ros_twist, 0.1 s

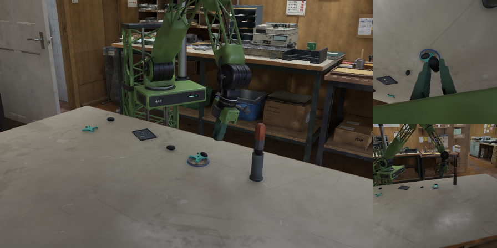R 798 -89 106, -15 -15 -98, 99 -9 -14, 20. Base. Camera 1779 -719 599, -83 43 -35, 46 89 0

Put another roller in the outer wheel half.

twist: {linear: {x: -0.063, y: -0.136, z: -0.137}, angular: {x: -0.04, y: 0.18, z: 0.38}}
gripper: {position: 0.014}
cmd_vel: {linear: {x: 0.000, y: 0.000}, angular: {z: 0.00}}
